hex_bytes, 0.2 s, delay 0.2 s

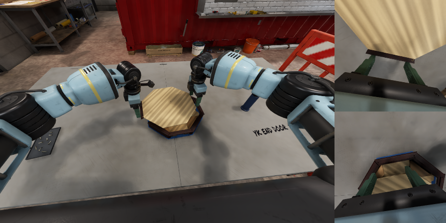R 152 442 452, 4 100 0, 23 -1 -97, 79. L -154 446 380, -4 100 -2, 23 -1 -97, 80. Base. Head -5 51. Camera 522, 0 78 63, 100 0 0

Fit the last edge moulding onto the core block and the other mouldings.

85585982D7F980D82F47E85581F82A7FF7FD83A46A800800800800800
